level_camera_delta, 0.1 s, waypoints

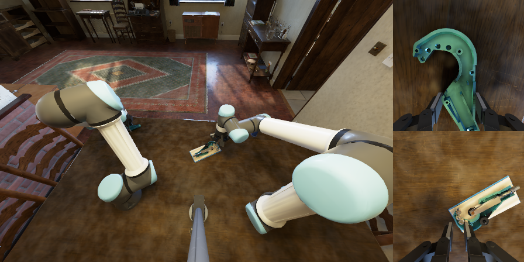R 151 734 480, 0 100 0, -100 0 8, 19. L -544 829 683, -1 100 0, -7 0 100, 56. Camera 857, 0 79 61, 100 0 0

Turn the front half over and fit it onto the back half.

R498498505497502502526 L501484501500499500490
